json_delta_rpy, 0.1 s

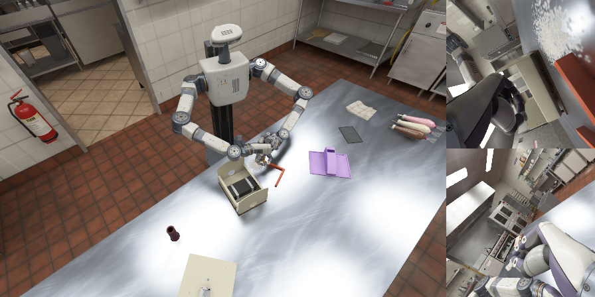R 617 45 296, -49 87 7, 87 49 2, 0, tips 17 32 122, 22 43 123, 5 41 122, -10 39 75, -21 37 73. L 638 -14 97, 87 -44 -21, 45 89 -1, 0, tips 18 -39 106, 19 -52 108, 6 -43 71, -10 -41 63, -21 -40 57. Base. Camera 1259 -408 1075, -64 18 -75, 34 94 -7

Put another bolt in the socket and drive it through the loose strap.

{"right": {"position": {"x": 0.1, "y": 0.0, "z": 3.1}}}
